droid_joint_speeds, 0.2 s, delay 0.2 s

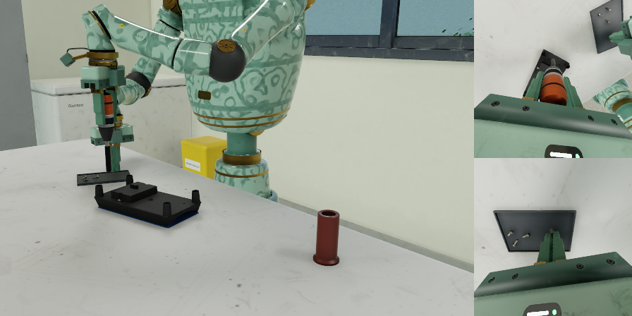R joints 27 21 -49 96 70 -115 5, 385 -121 31, 0 3 -100, -99 16 1, 3. L joints 60 13 -56 86 104 -137 48, 492 70 211, 1 -1 -100, -86 -50 -1, 36. Torso joints 388. Base. Camera 968 1070 395, -64 -72 -25, -75 66 0

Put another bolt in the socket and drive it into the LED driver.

[-0.32, 0.00, 0.46, 0.19, 0.19, 0.38, 1.04, 1.00, 0.30, 0.11, -0.42, 0.66, 0.48, 0.04, 0.80, 0.76, 0.001, 0.000, 0.000, 0.00]
